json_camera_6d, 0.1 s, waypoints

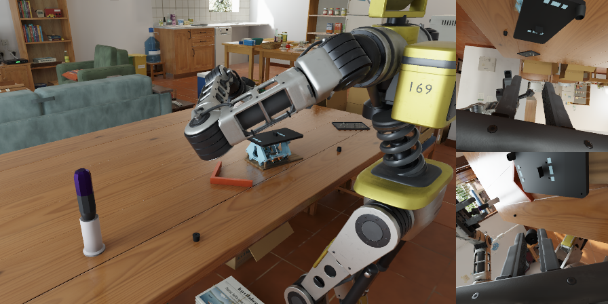R 274 -170 1225, -59 74 -32, 52 65 55, 17. L 101 -155 1133, 60 21 77, -67 -39 63, 31. Base. Camera 520, 1 -92 -38
{"right": {"position": [0.274, -0.170, 1.225], "rotation": [-0.620, -0.154, 0.769, 0.523, 0.650, 0.551], "gripper": 0.017}, "left": {"position": [0.101, -0.155, 1.133], "rotation": [-0.428, 0.899, 0.094, -0.672, -0.386, 0.632], "gripper": 0.031}, "base": [0.000, 0.000, 0.000]}

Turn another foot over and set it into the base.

{"right": {"position": [0.234, -0.190, 1.194], "rotation": [-0.673, -0.190, 0.715, 0.330, 0.788, 0.520], "gripper": 0.012}, "left": {"position": [0.106, -0.168, 1.112], "rotation": [-0.254, 0.939, 0.230, -0.698, -0.343, 0.629], "gripper": 0.031}, "base": [0.000, 0.000, 0.000]}
